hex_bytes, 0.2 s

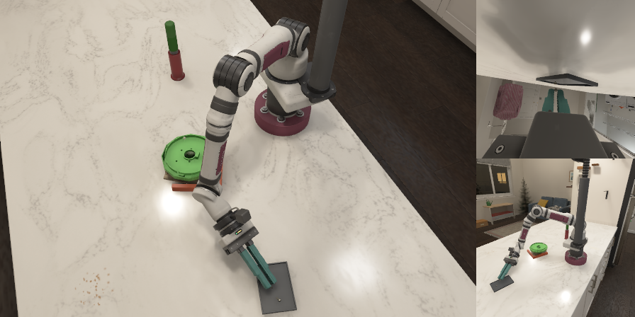R 62 909 346, 57 41 -71, 77 6 64, 6. Camera 943, -1 80 61, 100 1 0

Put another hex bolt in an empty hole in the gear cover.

84D7AC6F985A8A167BF1B
